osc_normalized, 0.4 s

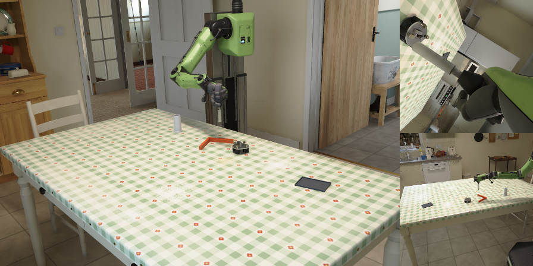R 589 -468 237, 70 -71 -12, 70 71 -7, 0, tips 35 63 103, 20 36 69, 5 36 69, -9 32 64. Base. Camera 2154 -1318 686, -85 42 -32, 45 89 -5

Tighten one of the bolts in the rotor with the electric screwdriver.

[0.069, 0.149, -0.007, -0.018, -0.059, 0.043, 1.00, 0.000, 0.000, 0.000, 0.000, 0.000, 0.000, 0.000, 0.006, 0.005, 0.000, 0.000, 0.000, 0.381, -0.021, -0.184]
